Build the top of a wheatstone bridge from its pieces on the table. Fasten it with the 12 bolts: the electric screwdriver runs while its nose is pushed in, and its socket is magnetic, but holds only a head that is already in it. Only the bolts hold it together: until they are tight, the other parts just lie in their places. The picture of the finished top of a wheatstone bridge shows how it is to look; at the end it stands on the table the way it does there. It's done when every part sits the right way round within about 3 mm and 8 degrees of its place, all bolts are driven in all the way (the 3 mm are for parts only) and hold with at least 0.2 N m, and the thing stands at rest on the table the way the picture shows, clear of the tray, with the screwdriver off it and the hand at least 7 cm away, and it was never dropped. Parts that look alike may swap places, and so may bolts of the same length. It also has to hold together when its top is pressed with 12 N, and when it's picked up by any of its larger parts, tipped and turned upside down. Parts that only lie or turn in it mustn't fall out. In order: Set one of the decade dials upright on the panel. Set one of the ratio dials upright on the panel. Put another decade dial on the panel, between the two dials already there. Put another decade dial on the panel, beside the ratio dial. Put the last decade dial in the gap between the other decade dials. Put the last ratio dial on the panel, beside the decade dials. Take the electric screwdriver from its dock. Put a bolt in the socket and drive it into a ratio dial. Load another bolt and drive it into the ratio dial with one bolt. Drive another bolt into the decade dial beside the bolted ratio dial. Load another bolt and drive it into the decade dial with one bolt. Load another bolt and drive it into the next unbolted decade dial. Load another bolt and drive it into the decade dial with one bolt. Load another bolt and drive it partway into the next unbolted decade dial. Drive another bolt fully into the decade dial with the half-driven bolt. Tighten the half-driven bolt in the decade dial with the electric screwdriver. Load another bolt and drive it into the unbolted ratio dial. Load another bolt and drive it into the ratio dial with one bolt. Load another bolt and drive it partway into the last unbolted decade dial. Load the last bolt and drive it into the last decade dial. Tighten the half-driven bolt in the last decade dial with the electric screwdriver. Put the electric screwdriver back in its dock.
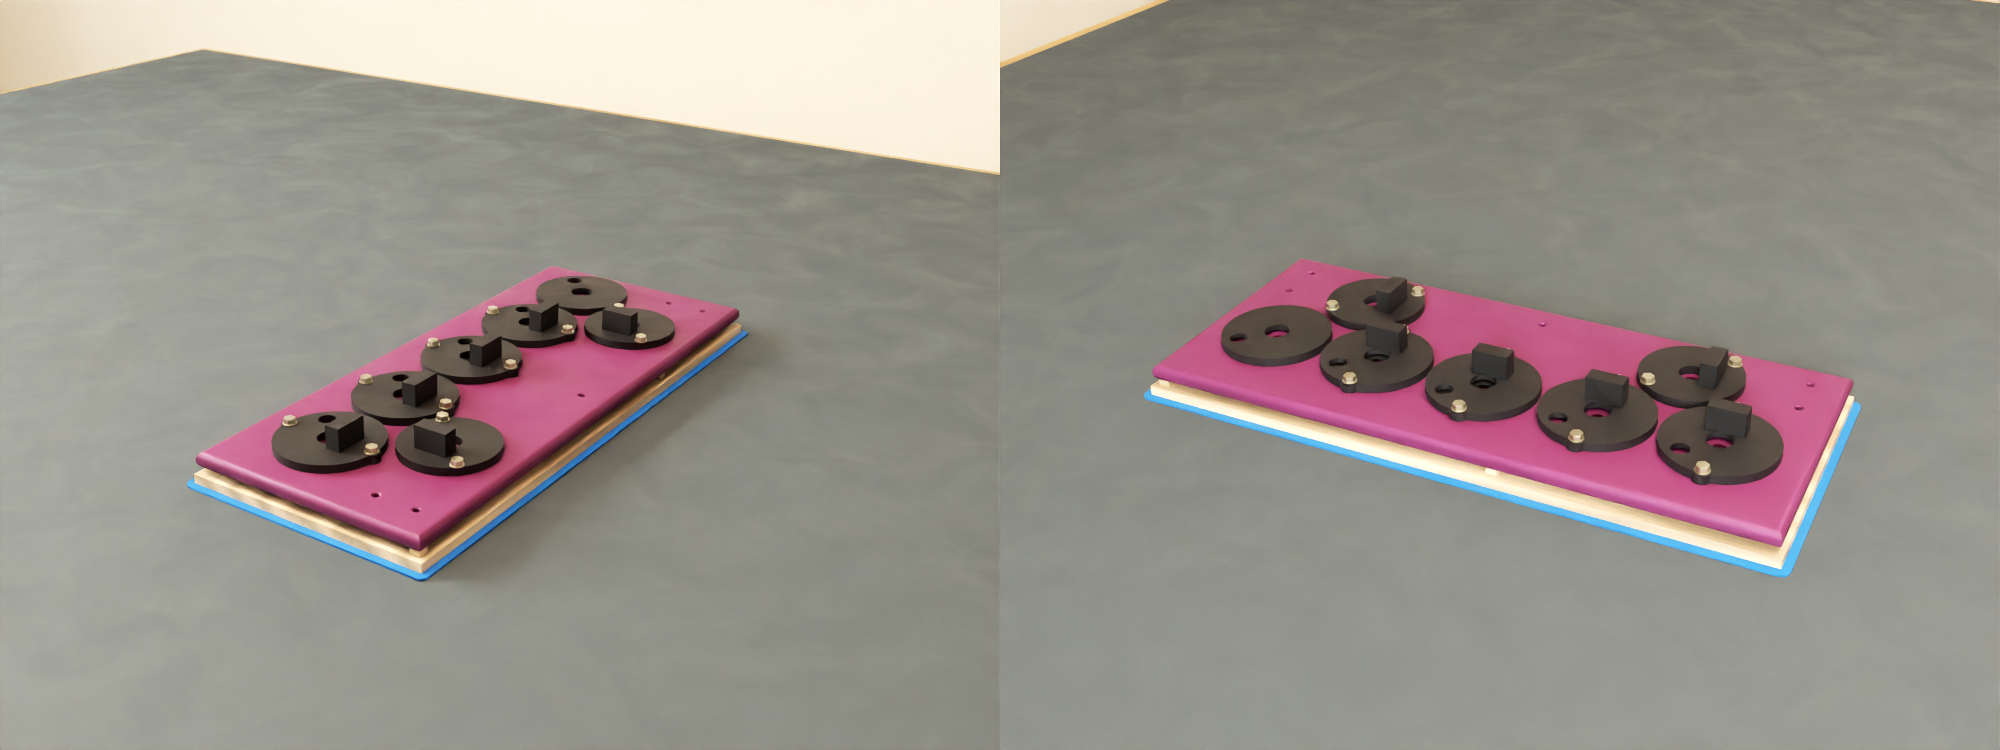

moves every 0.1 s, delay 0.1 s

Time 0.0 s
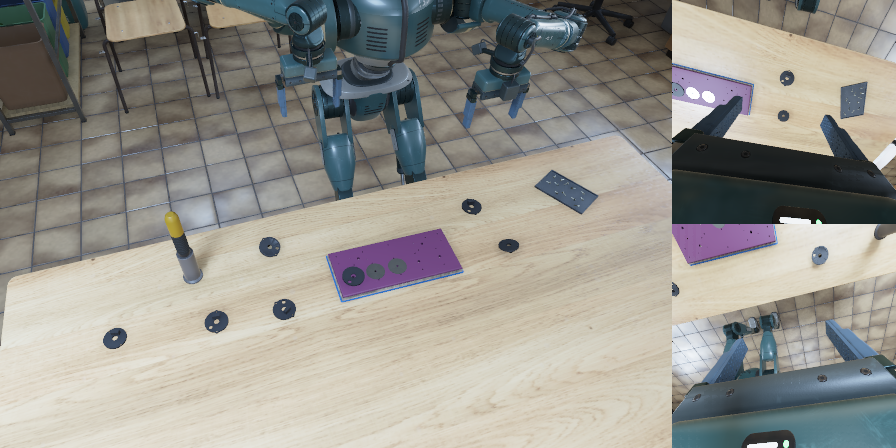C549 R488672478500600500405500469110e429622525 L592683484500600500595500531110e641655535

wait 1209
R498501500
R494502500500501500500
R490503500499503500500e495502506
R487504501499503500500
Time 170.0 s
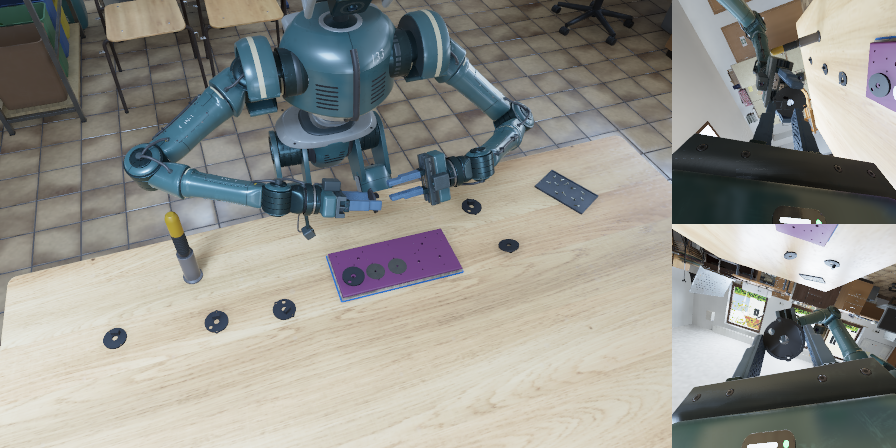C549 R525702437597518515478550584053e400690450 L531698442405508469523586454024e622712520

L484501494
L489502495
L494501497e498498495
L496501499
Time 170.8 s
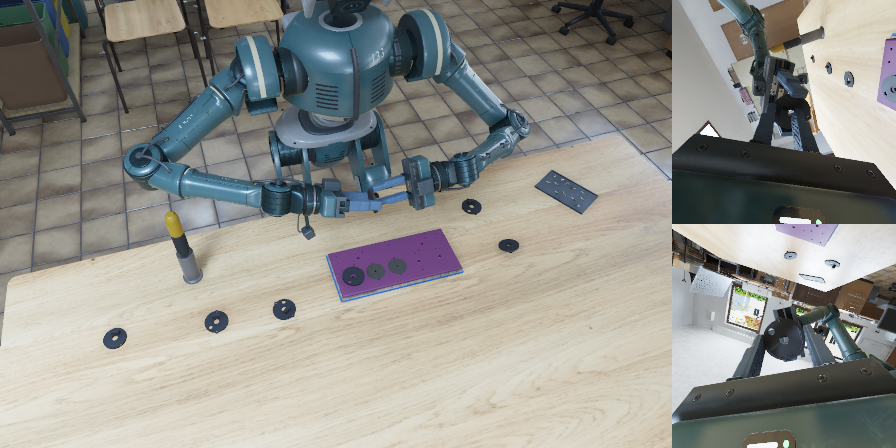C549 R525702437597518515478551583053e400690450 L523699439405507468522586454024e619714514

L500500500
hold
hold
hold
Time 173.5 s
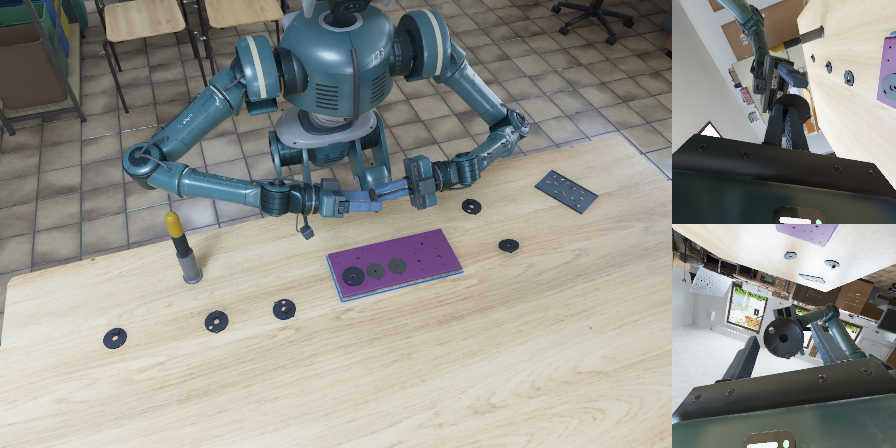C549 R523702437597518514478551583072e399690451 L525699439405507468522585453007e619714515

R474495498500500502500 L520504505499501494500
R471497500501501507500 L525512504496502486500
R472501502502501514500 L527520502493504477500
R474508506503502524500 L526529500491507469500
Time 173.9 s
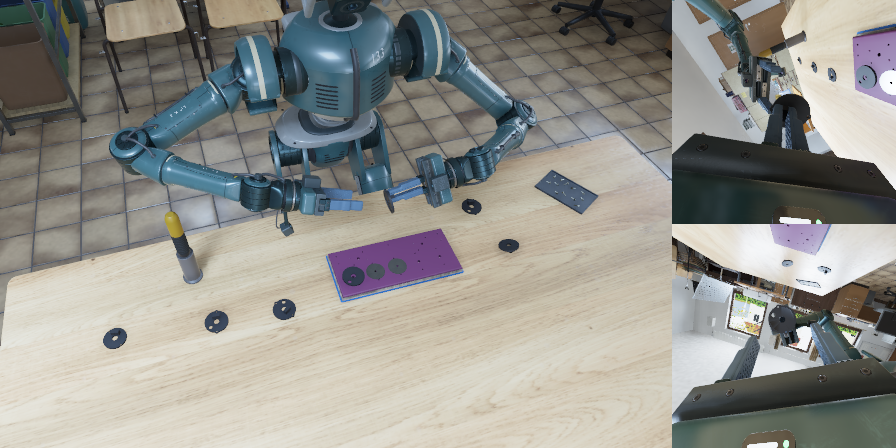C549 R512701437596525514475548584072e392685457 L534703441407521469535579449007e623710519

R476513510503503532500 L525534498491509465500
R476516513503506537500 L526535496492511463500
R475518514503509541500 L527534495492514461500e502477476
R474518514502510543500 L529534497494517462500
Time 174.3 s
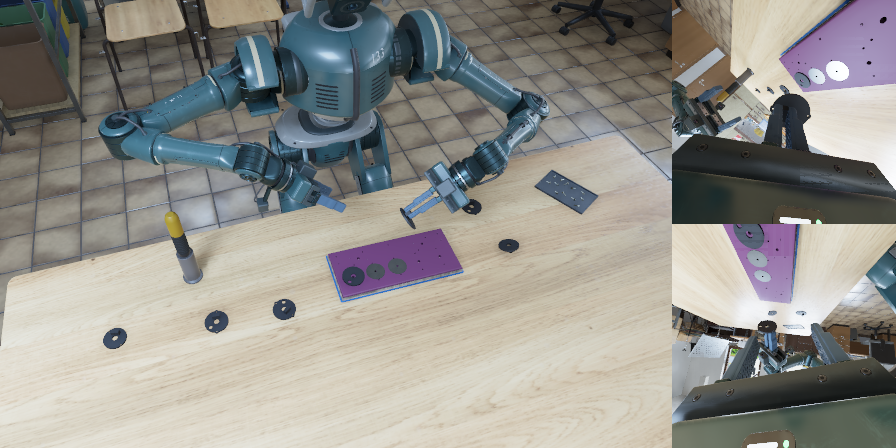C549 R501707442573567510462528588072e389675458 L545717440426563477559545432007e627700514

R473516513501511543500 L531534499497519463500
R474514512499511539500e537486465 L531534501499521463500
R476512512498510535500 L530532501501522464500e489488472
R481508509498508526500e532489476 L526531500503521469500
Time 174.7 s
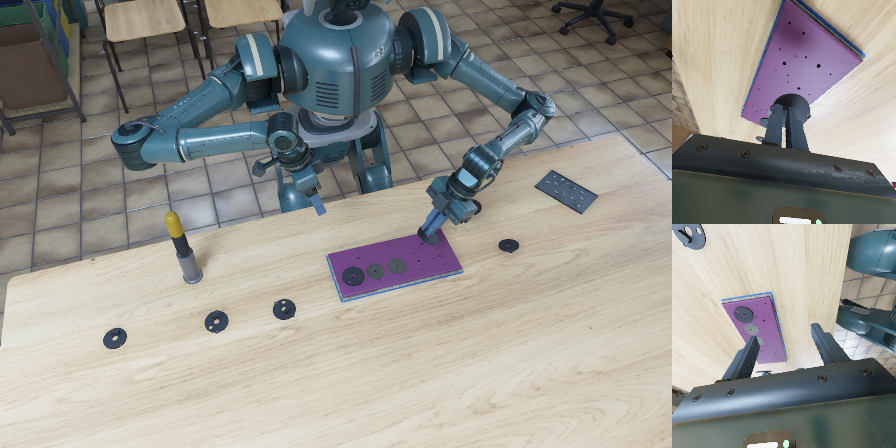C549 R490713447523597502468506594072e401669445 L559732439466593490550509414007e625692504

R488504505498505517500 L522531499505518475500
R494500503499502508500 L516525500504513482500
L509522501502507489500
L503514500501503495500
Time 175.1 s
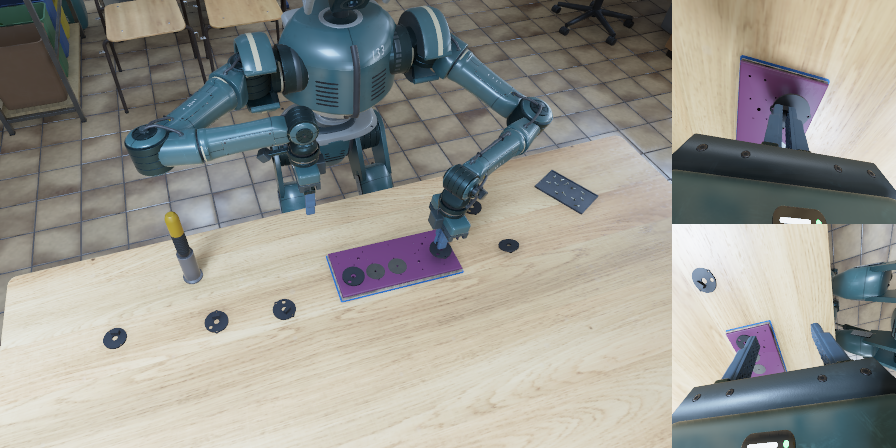C549 R485714449501600499474502596072e411666438 L567745439498600500529501404007e620690494

L500509500
hold
hold
L500500500
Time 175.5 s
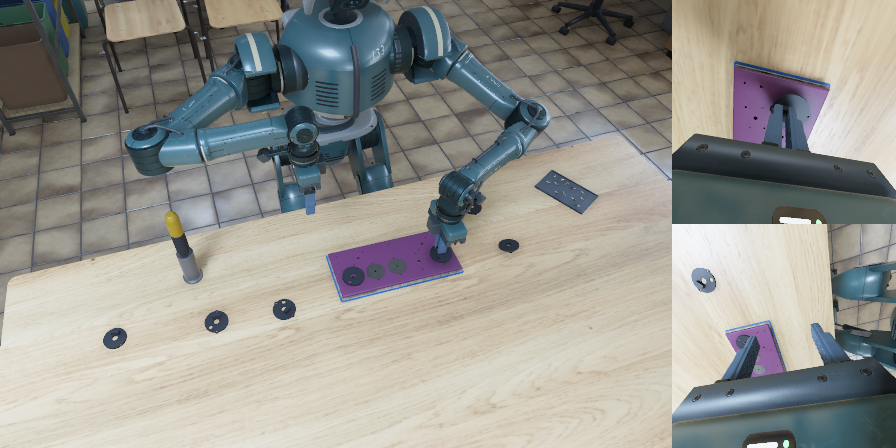C549 R485714449501600499473501596072e411666438 L568748439501600501528501404007e619691493

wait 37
L500501500500500501500
L501503500500500502500
L501503501
L500503501500500501500
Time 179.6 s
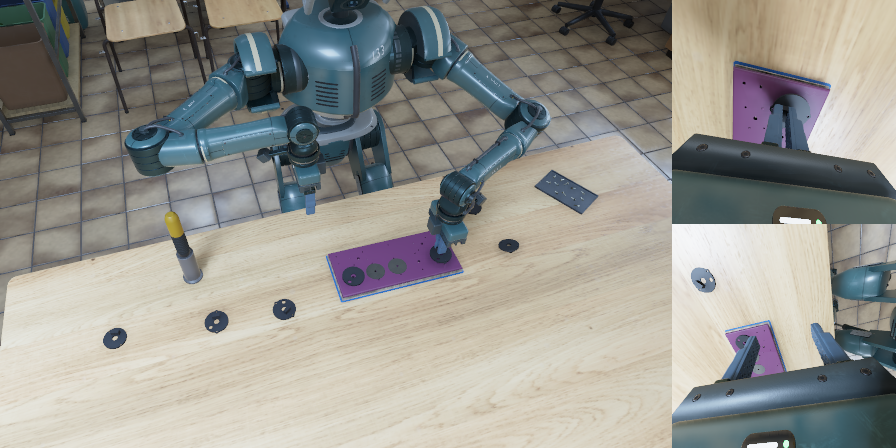C549 R485714449502600499473501596072e411666438 L568748439499600501528501404007e619692494

L500503501
L500503500
L500503500
L500502500
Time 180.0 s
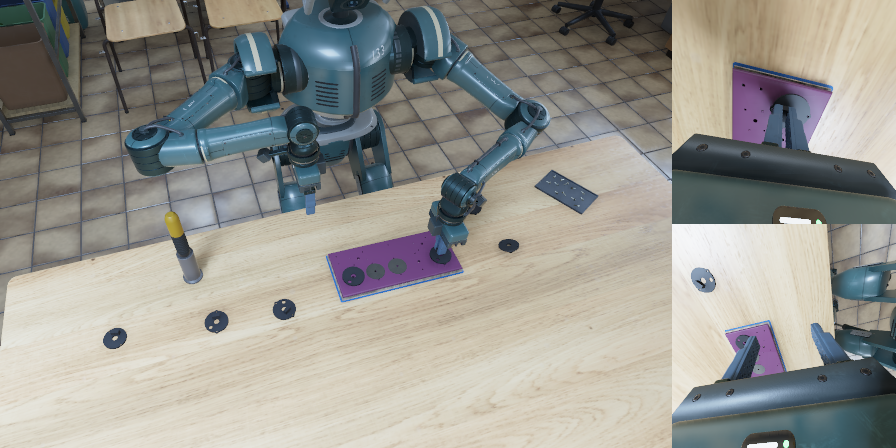C549 R485714449501600499473501596072e411666438 L568750439498600501528501404007e619692495

L500501500
hold
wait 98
L500501500500500500517
hold
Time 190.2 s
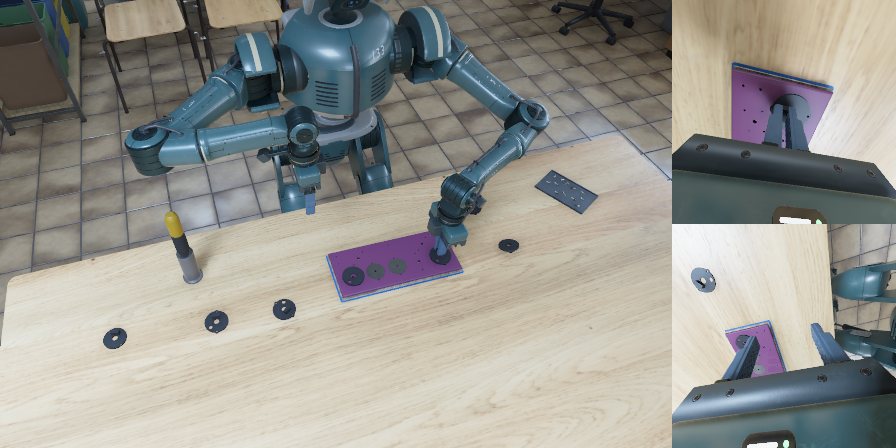C549 R485714449502600499473501596072e411666438 L568750439498600501528501404007e619692495

hold
hold
hold
L500497499
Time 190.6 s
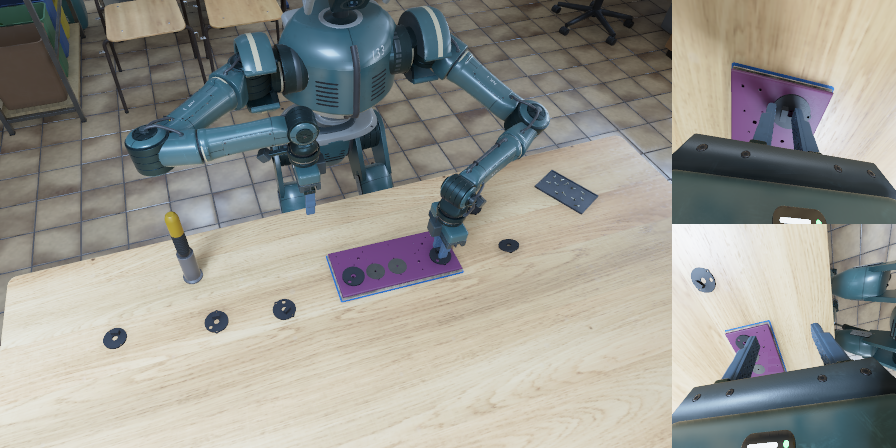C549 R485714449501600499473501596072e411666438 L568750440498600501528501404024e619693495

L500493499
L501488499500502500500
L505485500500504500540
L513485502500511500540
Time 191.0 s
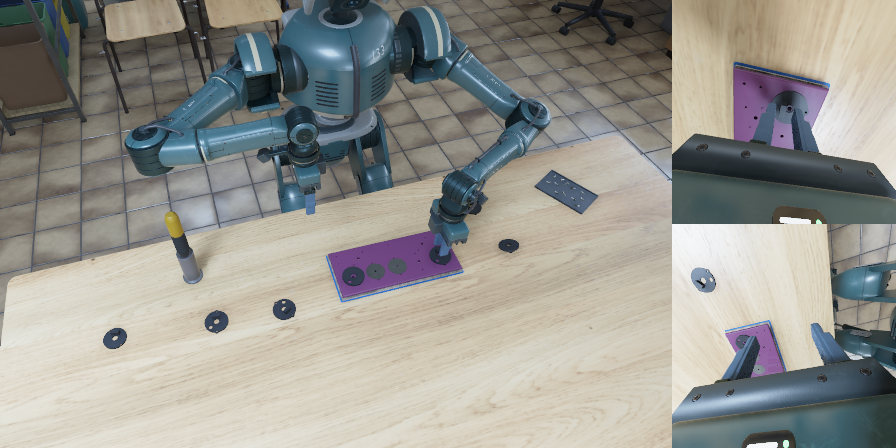C549 R485714449502600499473501596072e411666438 L568747439498600500526501403024e620691494

L521487504500519500540
L531492506500528500536
L541497507499535499500
L546501507499539499500
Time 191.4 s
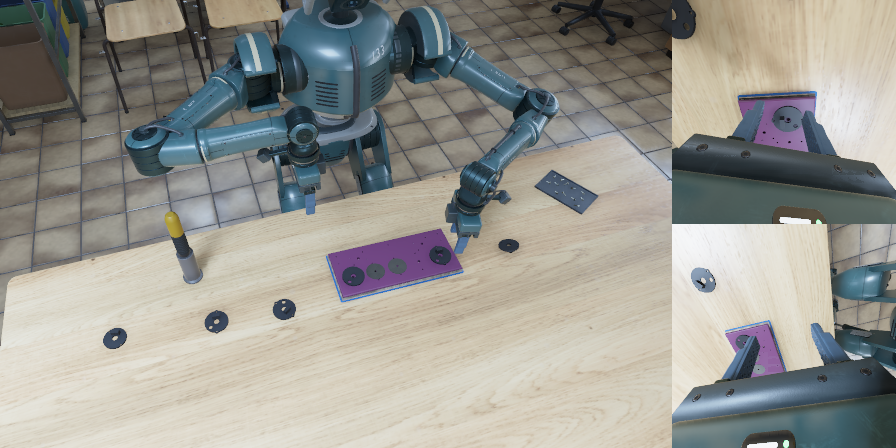C549 R485714449502600499473501596072e411666438 L580742441499600501492501400059e624687499

L546503507500541500500
L544504507500540500500
L542504506499538499500
L539505506500532499500
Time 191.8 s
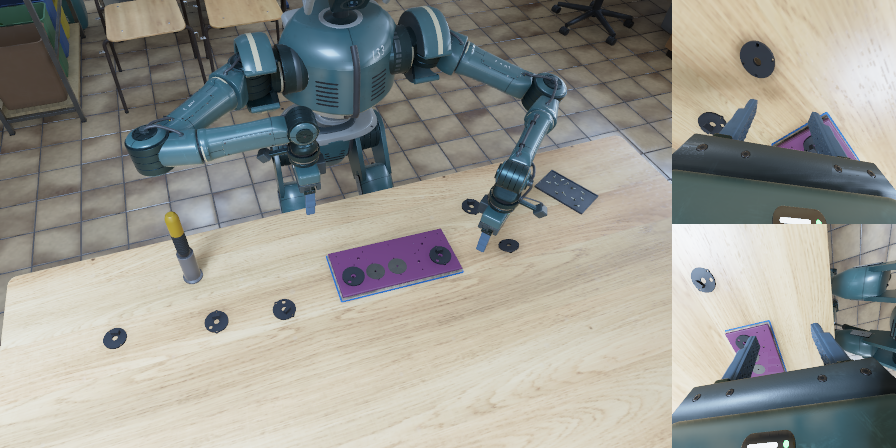C549 R485714449502600499473501596072e411666438 L600743444499600500437500422072e631684510

L534506506500525499500
L526506505500516499500e505494511
L517504503500508500500
L509501501500503500500
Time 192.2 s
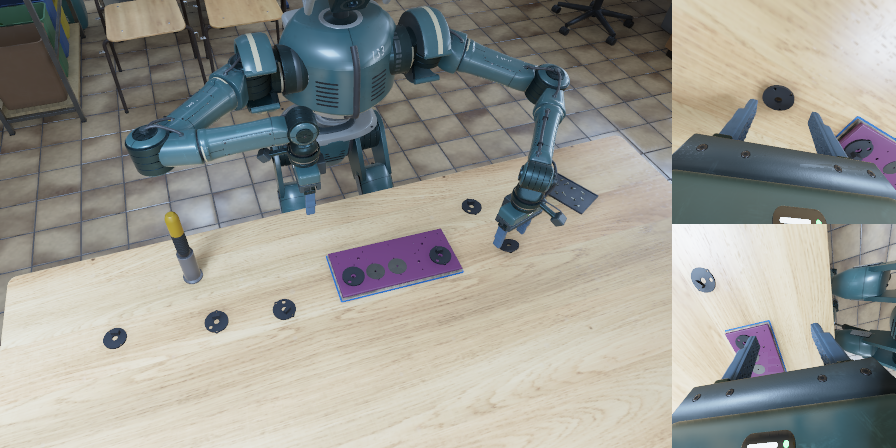C549 R485715449502600499473501596072e411666438 L613746446500600500416500446072e634681517

hold
hold
hold
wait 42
L500503500
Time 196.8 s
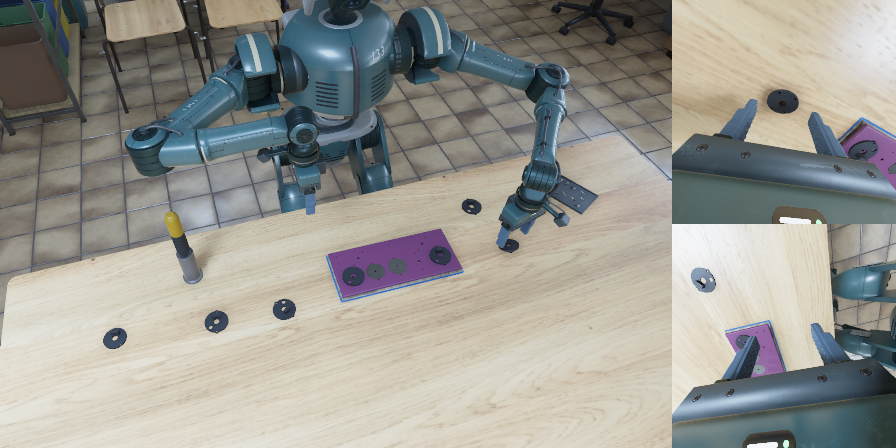C549 R485714449501600499473501596072e411666438 L615746446500600500415500448072e634681518

L499507501
L500511501
L501516502
L501517502500499500500
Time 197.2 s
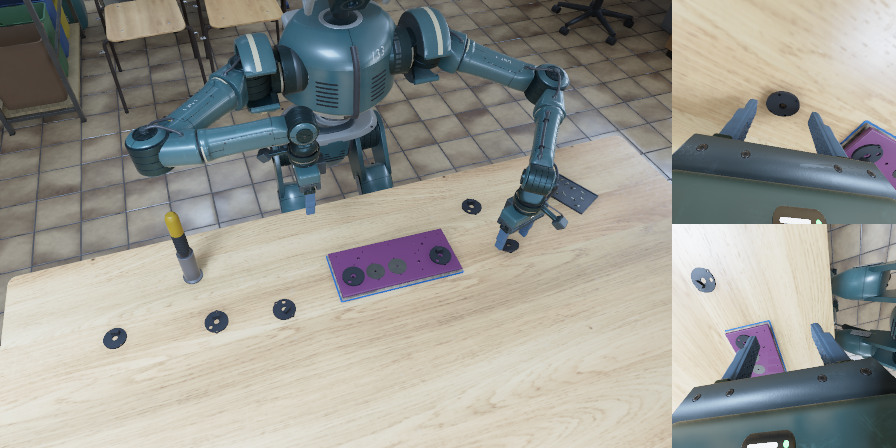C549 R485714449502600499473501596072e411666438 L615749446500600501415500448072e634682518

L500516500
L500512500
L500507500
hold
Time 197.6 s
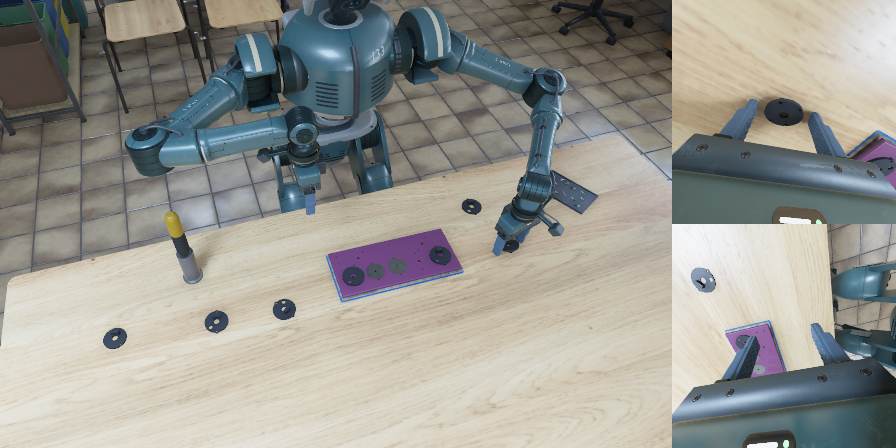C549 R485714449501600499473501596072e411666438 L615756447500600501415500447072e633684517

hold
L500500500500500500460
L500500500500500500460
L500500500500500500460
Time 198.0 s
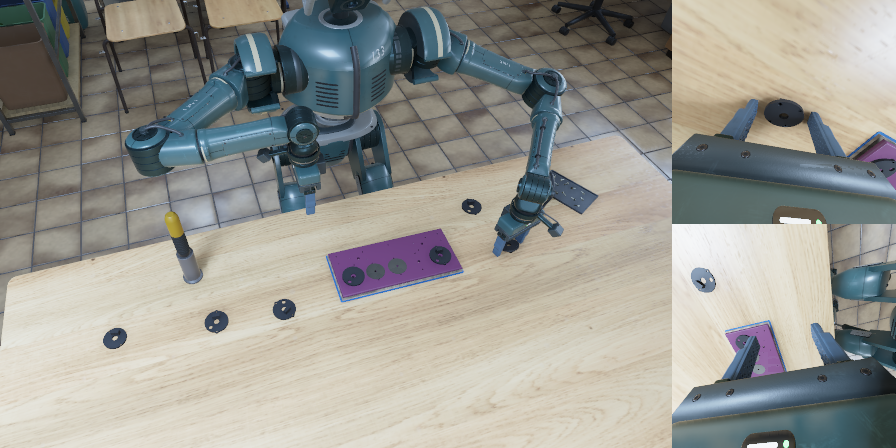C549 R485714449501600499473501596072e411666438 L615756447500600500415500447066e633685517

L500500500500500500460
L500500500500500500460
L500500500500500500490
L500500500500500500490
L500500500500500500490
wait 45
R504497500500502498500 L500496500
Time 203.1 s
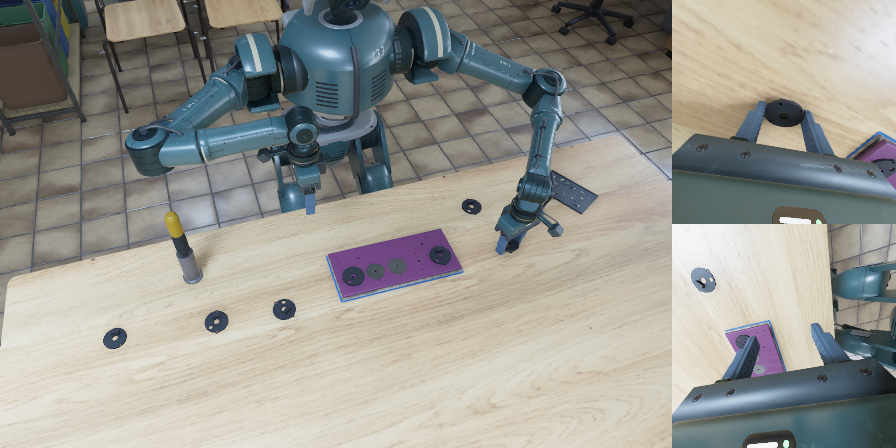C549 R485714449501600499473501596072e411666438 L615756447500600500415500447050e633685517

R510491499500505494460 L500492500
R519481498500510487460 L499485500
R526472497500515481460 L497479500500501502500
R533465496502519476465 L491474501503503507500
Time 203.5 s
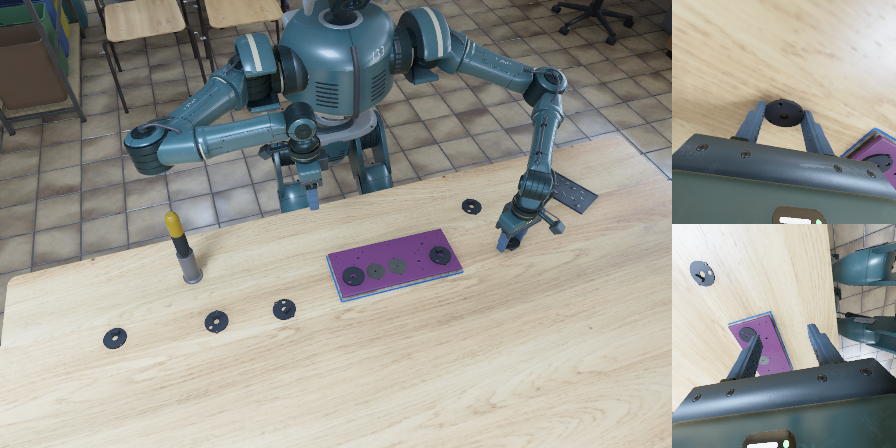C549 R490710449512599499482504598059e410666438 L615752447500600500415500447050e634684518

R538460495504521472500 L483472502506505513500
R539458494506521470500 L471470501510507521500
R538457495508520470500e492498506 L459467500513510528500
R538460495510519469500 L453463500513511533500e490502474
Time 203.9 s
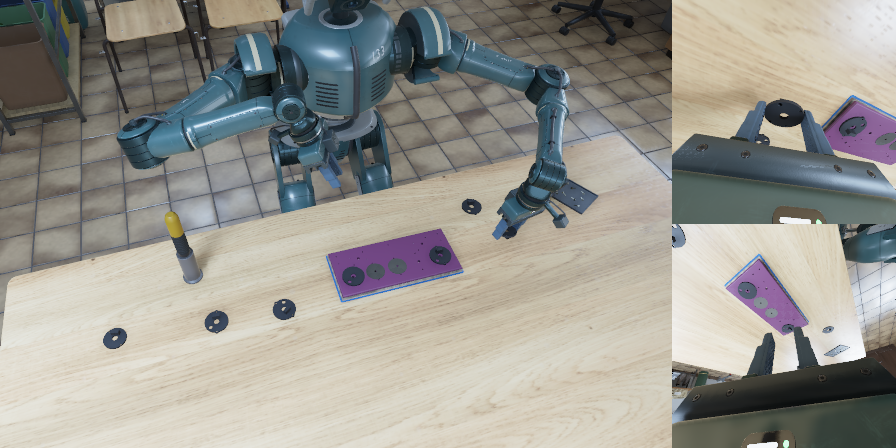C549 R505693447549587494513499599024e407664440 L607740447481598510413488453050e633681515

R539463494512517469500e499507500 L451460501512511535500
R538471495513514471500 L451460501511510537500
R535484496513512474500 L451463501511509538500
R527493497509508480500 L453460499509507538500
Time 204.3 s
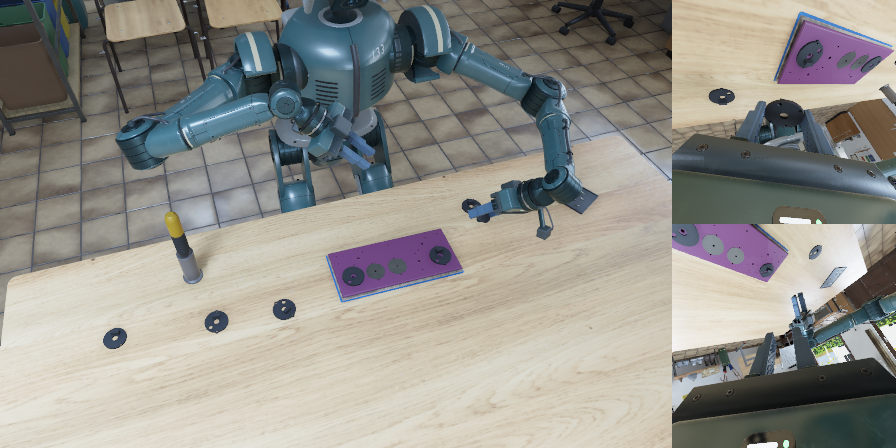C549 R522677444580559490532472590024e407666440 L586723448439572533422452461050e628683504

R518499500506504487500 L453457498508506539500
R509502500503502493500 L454457497508504539500
R503502500501501498500 L456459497508503539500
L458458496508501539500e474539493
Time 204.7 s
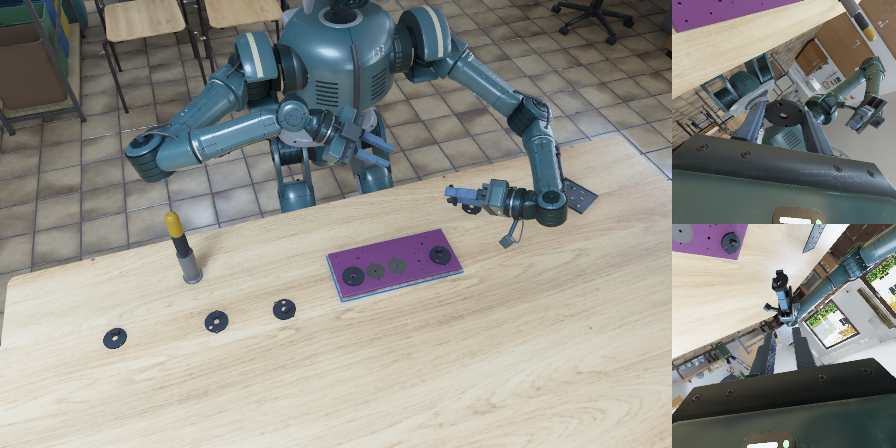C549 R531676444590542488531456584024e409672439 L566705447414523546456420459050e620693496

L461457495508498539500e465550497
L465461495507497537500e457553501
L468466496507497533500e452549503
L475475497506497524500e457538503
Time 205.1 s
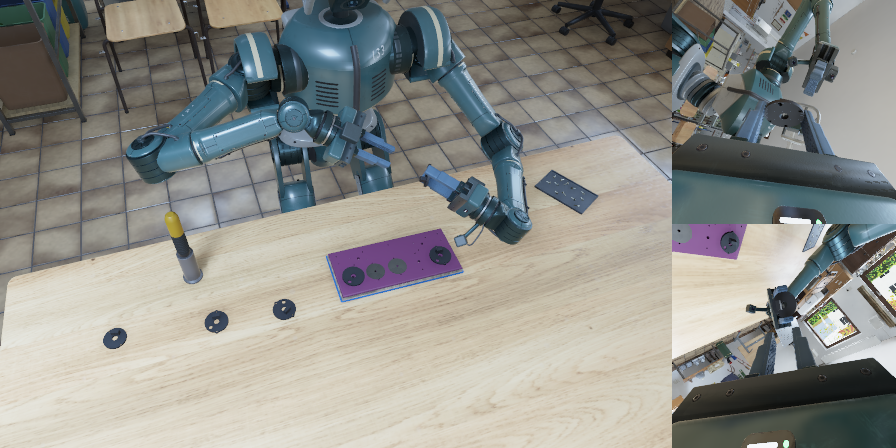C549 R531676444590542488532456584024e410673439 L548687445417468546506413451050e606712494

L484484498504497516500e467525504
L493492499502498508500
R500500500
L499500499
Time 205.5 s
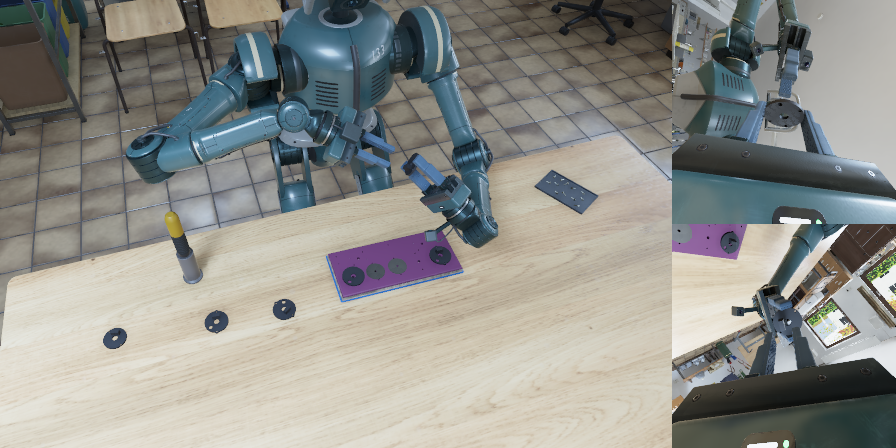C549 R531676444590542488532456584024e410673439 L541679444427445540530421446050e592723495

hold
hold
hold
hold
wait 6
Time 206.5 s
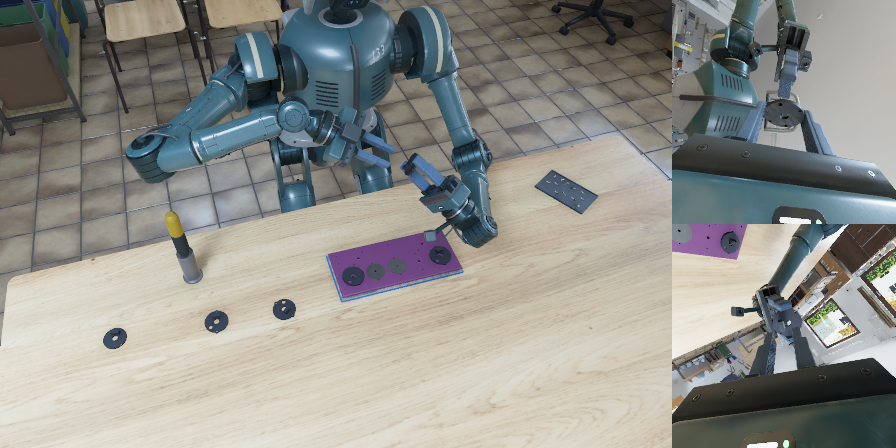C549 R531676444590542488532456584024e410673439 L541679444427445540530421446050e592723495

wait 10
R502502499
R506504498
R511506497500501499500
R516509496e514505492
R516509497
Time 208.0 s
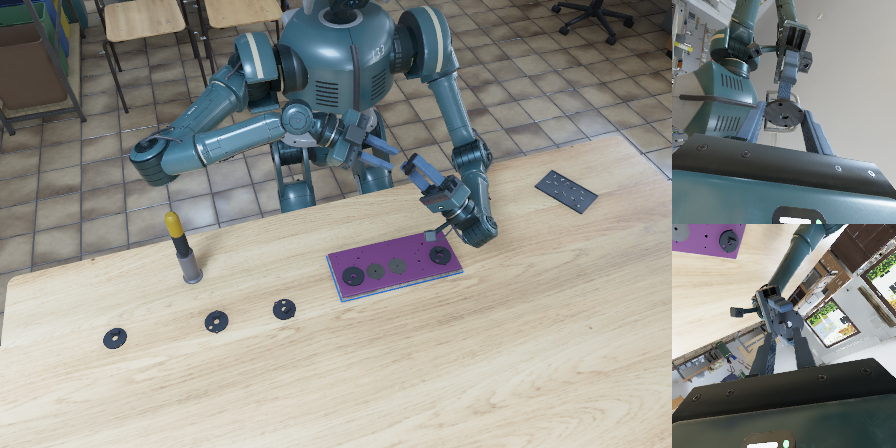C549 R533677443590541488532455584024e412674437 L541679444427445540530421446050e592723495

R514507498
R509505498
R506503499
R503501499
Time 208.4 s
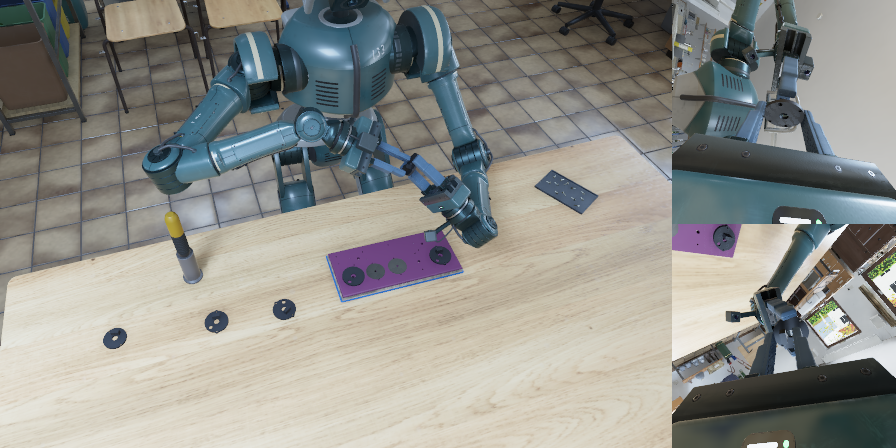C549 R539681442590541488532455584024e418676434 L541679444427445540530421446050e592723495

hold
hold
R500500500501500499476
hold
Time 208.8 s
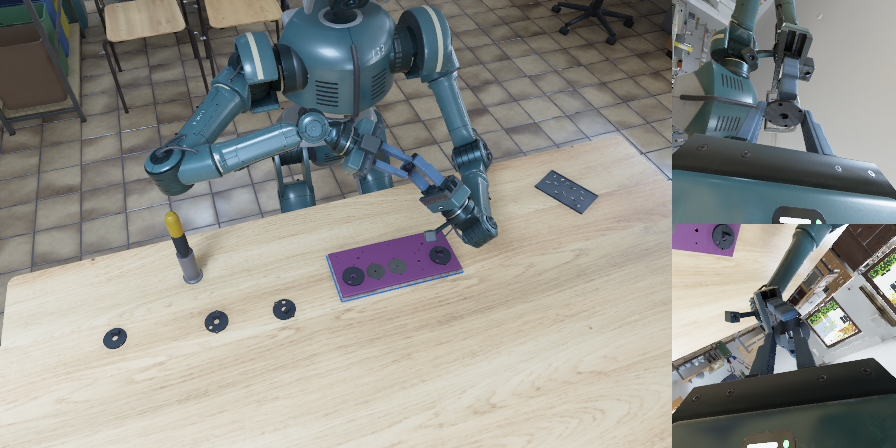C549 R540681441590541487532455584024e419676434 L541679444427445540530421446050e592723495

R500500500500500500500
hold
hold
hold
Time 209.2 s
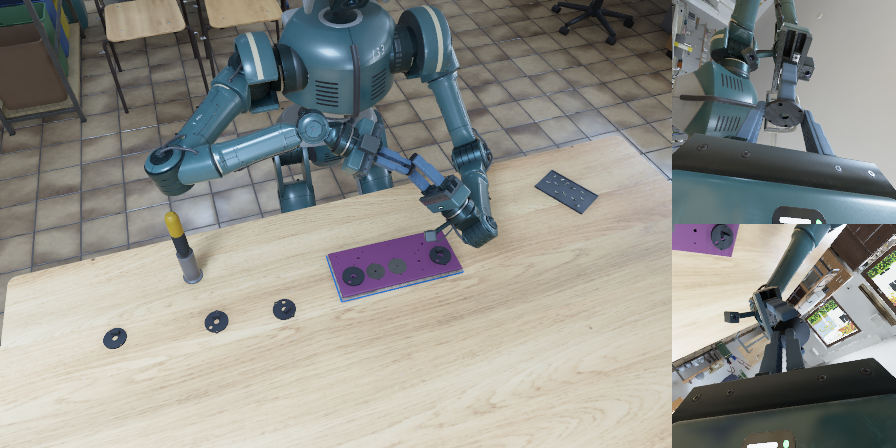C549 R540681442591541488532455583007e419677434 L541679444427445540530421446050e592723495

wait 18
L500500500500500500523
hold
hold
hold
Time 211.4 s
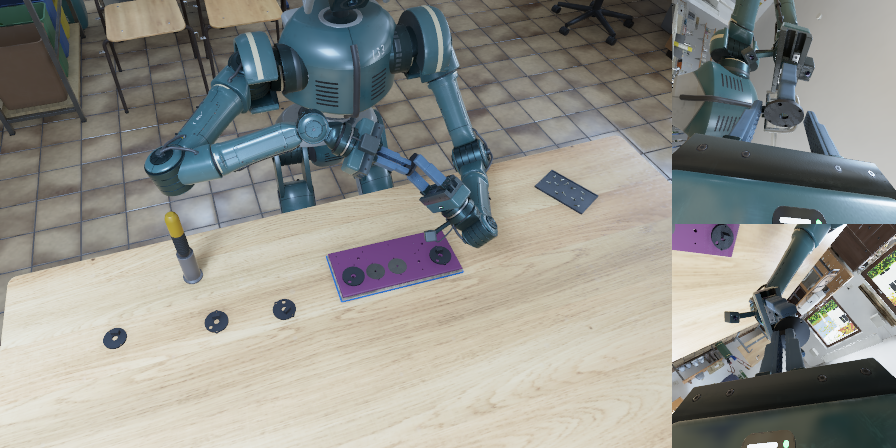C549 R540681442590541488532455583006e419677434 L541679444427445540530421446064e592723495

hold
hold
R499499500 L501500500
R496498500 L504502499e496503500
R492497501 L508506497
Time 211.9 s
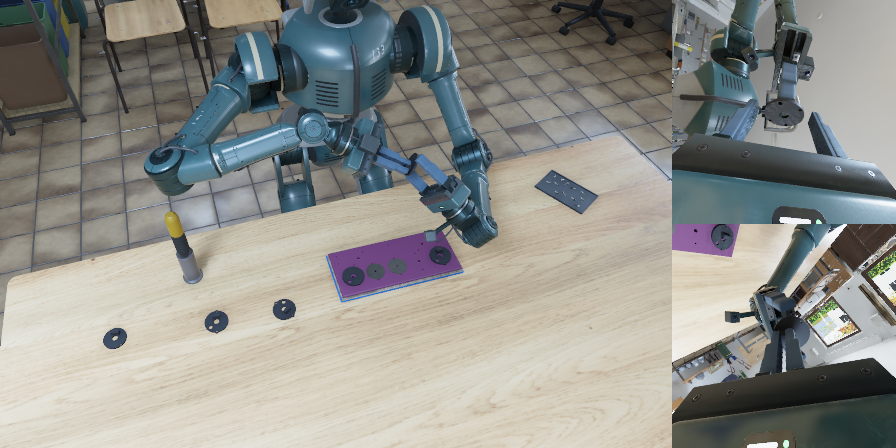C549 R540681442590541488532455583006e419676434 L541679444427445540530421446073e592723495

R487496501498499501500 L514511494e493502497
R484499501494497504500 L519514492500501499500e492501495
R484507500488493508500 L521519494501502495500
R487516499483489512500 L522522498502504488460
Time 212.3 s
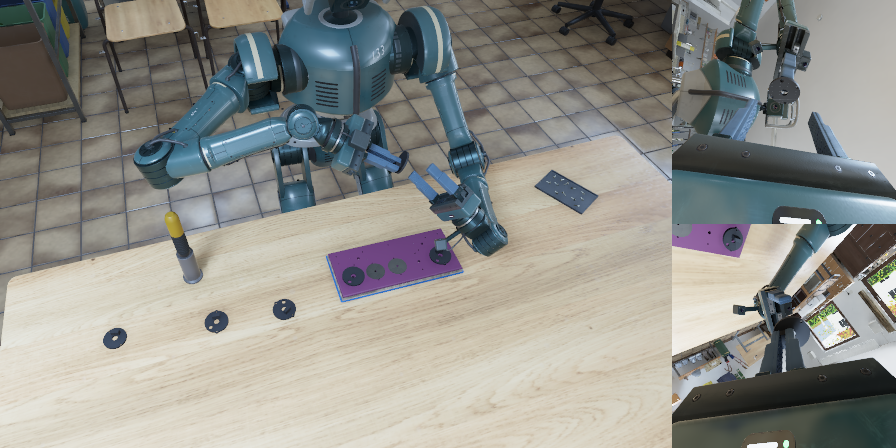C549 R534680442589544488531462587006e413674437 L548684441426446540528421446073e589724494

R490524498477484516500 L520524505504506479460
R491531498473480519500e505489496 L517527512506508471460
R492534497473477521500 L516529517508508465464e531484509
R494534495474475521500e514493492 L515529520510506461500
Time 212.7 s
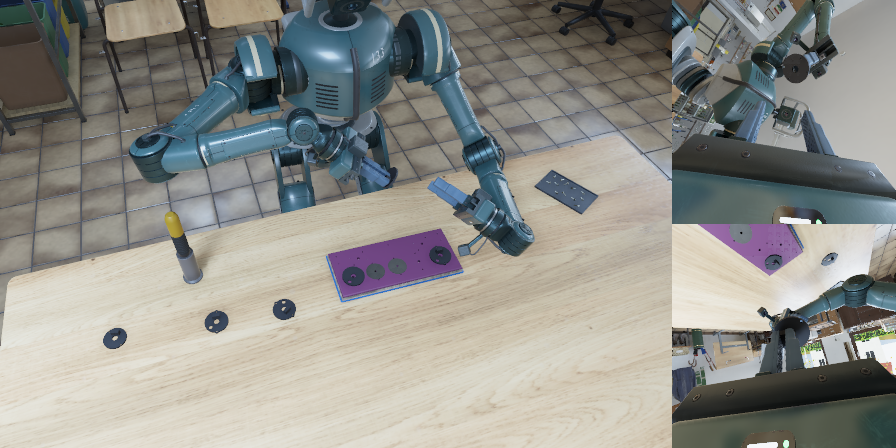C549 R529692441578561491511502599006e412670437 L556696445416471545494421438047e598720494

R494534496475473520500 L516529522510503460500
R493536496477472520500 L517532521510500460500e538478521
R493535495479470520500 L518531520510496460500e540472523
R494535496481468519500 L518530520510493460500e537467525
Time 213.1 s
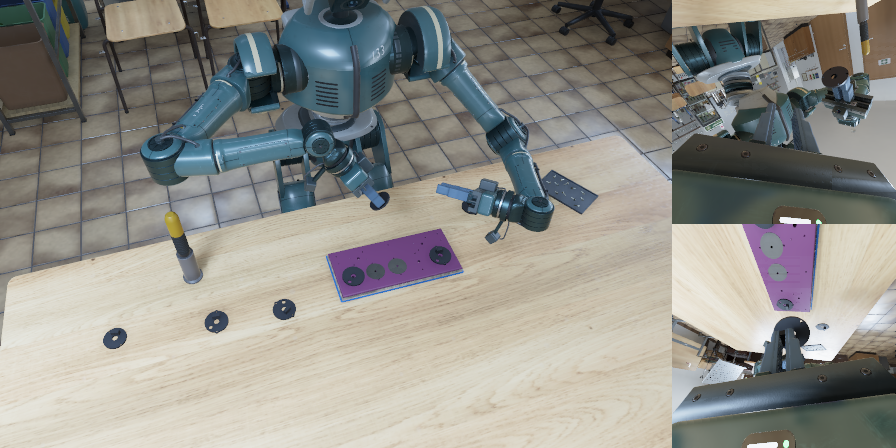C549 R526707439559580494465533588006e419668433 L564709454413518546452450428024e613710502

R495535497483467518500 L518529519509490461500
R494534497485466518500 L519529519507487461500
R493533497488465519500 L521528519506484462500e521478529
R492532497490464518500 L523527519504481463500
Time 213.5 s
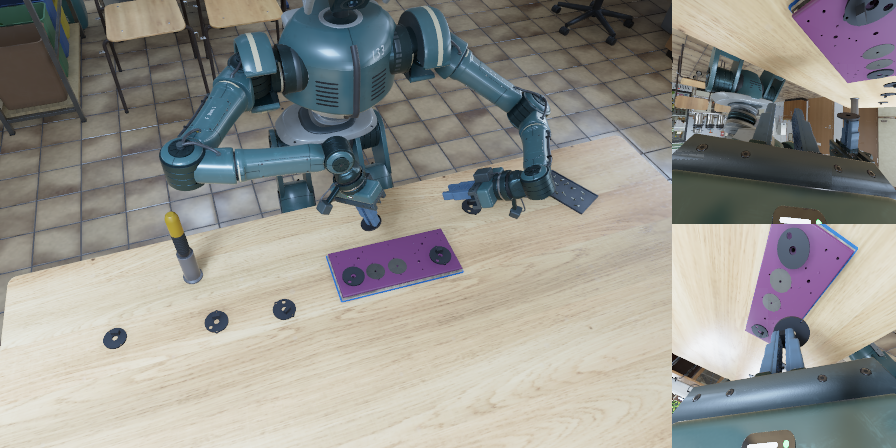C549 R524723437537593497419533548006e428668430 L572722463430561537448492415024e627698513

R492532498492463517500 L522527518502479465500
R492532498494464517500 L521527518500477466500
R494530497497468515500 L522526517497475467500
R496527497499474512500 L523524518495475469500
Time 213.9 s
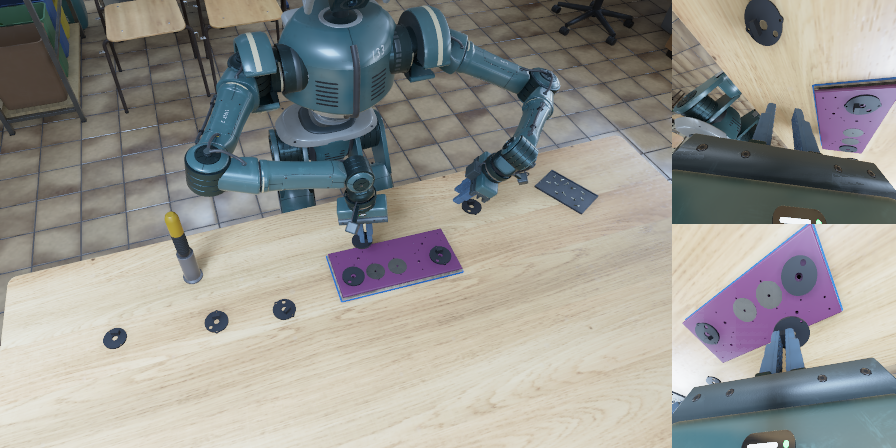C549 R520737436511599500401511495006e440669427 L582734471462590520482513403024e634690526

R497524498499482508500e516504499 L523521520494476473500
R498520499499490504500 L523517521493479478500e504490528
R499514499500496502500 L522512520494485485500
R500508500 L519509518497491491500
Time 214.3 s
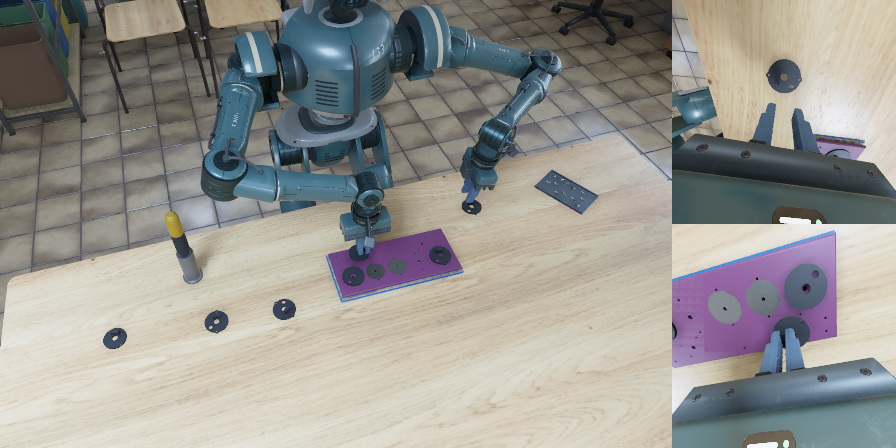C549 R519747435500600501404501472006e447672426 L591743480494600503519504402024e636684539

R500502500 L513505512499496496500
L507504508
L503502504500500500500
hold
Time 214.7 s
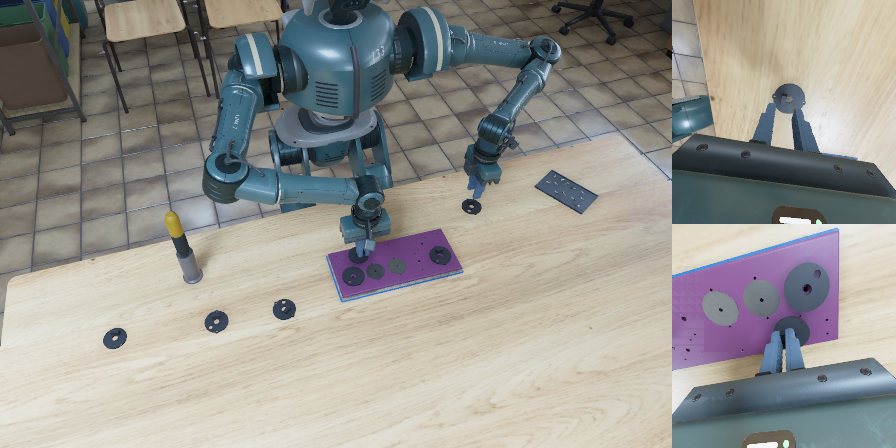C549 R519748435500600501404500472006e448674426 L596745484500600500525500403024e637680546

hold
hold
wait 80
R500502499 L500504500
R500504498 L500509501
